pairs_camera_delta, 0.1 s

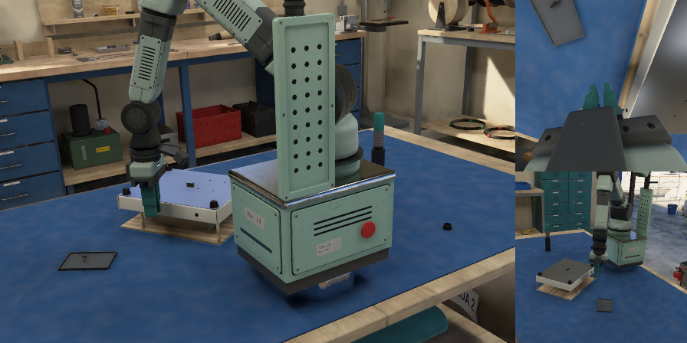R -240 86 1279, 4 94 34, 14 -34 93, 14. Camera 608, -5 -94 -34

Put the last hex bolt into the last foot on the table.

position x=-15 y=+9 z=-2 rotation rx=-0.4 ry=-8.5 rz=-2.6
